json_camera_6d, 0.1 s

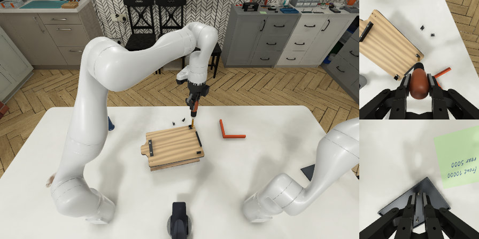R 739 233 829, 0 63 77, 93 28 -22, 12. L 69 -74 765, 0 63 78, 55 -65 53, 34. Camera 1581, 0 -63 -77
{"right": {"position": [0.739, 0.233, 0.829], "rotation": [0.358, -0.723, 0.591, 0.934, 0.279, -0.225], "gripper": 0.012}, "left": {"position": [0.069, -0.074, 0.765], "rotation": [-0.833, -0.431, 0.346, 0.553, -0.646, 0.527], "gripper": 0.034}}

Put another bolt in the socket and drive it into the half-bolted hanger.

{"right": {"position": [0.739, 0.234, 0.831], "rotation": [0.358, -0.723, 0.590, 0.934, 0.279, -0.224], "gripper": 0.012}, "left": {"position": [0.070, -0.074, 0.765], "rotation": [-0.833, -0.432, 0.346, 0.553, -0.645, 0.527], "gripper": 0.000}}
